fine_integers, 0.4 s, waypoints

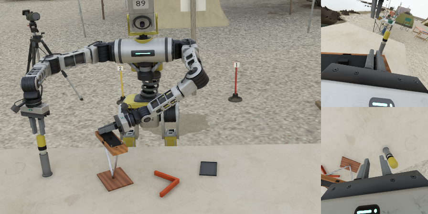R 557 -407 272, 0 0 -100, -33 -94 0, 30. L 453 -169 220, 32 -92 -22, -95 -32 0, 6. Base. Camera 1914 204 922, -92 -7 -38, -5 100 -4
55707,-40717,27169,30954,-5243,19,2989,45321,-16950,22037,16336,-11717,13127,601,0,0,0

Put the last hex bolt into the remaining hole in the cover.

55735,-40697,27184,30956,-5245,26,2989,45242,-17425,21860,16358,-11806,13153,343,-3,0,0
